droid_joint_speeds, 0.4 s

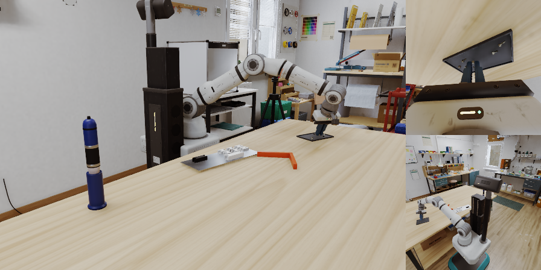R joints 78 51 63 25 84 50, 285 -595 785, 35 36 -87, -71 70 0, 6. Torso joints 306. Base. Camera -1168 -1084 1147, 75 62 -25, 64 -77 0

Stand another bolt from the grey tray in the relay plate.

[0.10, -0.27, 0.35, -0.13, -0.11, 0.14, 1.00, 0.000, 0.000, 0.000, 0.000]
